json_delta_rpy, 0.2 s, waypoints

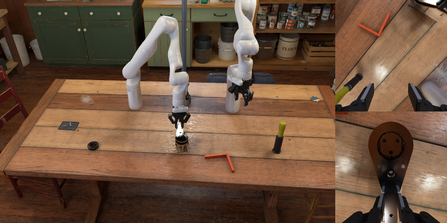R 366 0 855, 6 -1 -100, 22 -98 2, 23. L 370 339 1051, 0 0 -100, -76 -65 0, 62. Camera 1814 136 2060, -79 -11 -60, -11 99 -4

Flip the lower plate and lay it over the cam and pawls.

{"right": {"position": {"x": 0.9, "y": 0.7, "z": 2.1}, "rotation": {"roll": 0.1, "pitch": 1.1, "yaw": 0.0}, "grip": 0.12}, "left": {"position": {"x": -0.1, "y": 0.0, "z": 0.0}}}
